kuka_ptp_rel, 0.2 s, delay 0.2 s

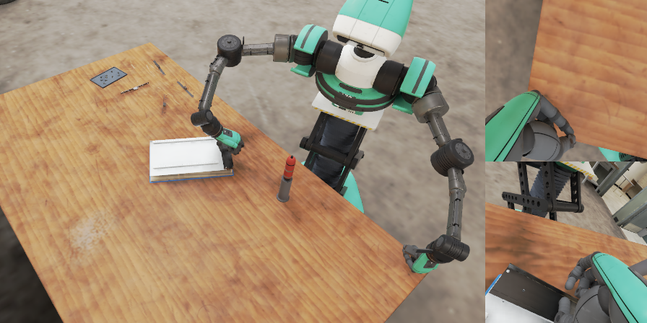R joints 97 65 -99 83 126 -88 -110, 454 -320 39, -2 0 -100, -55 84 2, 4, tips 18 33 107, 18 61 108, 6 43 74, -10 40 66, -21 39 59. L joints 83 42 -63 40 80 -104 28, 539 387 48, -70 -44 -56, -47 -30 83, 0, tips 15 -41 124, 16 -53 125, 6 -44 70, -10 -41 62, -21 -40 57. Torso joints 181. Base. Camera 1365 166 1115, -61 -29 -74, -48 87 6

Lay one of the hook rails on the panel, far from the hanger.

R: PTP_REL {A1 1.20, A2 -0.78, A3 1.37, A4 0.90, A5 0.38, A6 -1.10, A7 2.78}
R: GRIP(4.3)
L: PTP_REL {A1 0.05, A2 -0.12, A3 -0.03, A4 -0.25, A5 -0.04, A6 0.02, A7 -0.12}
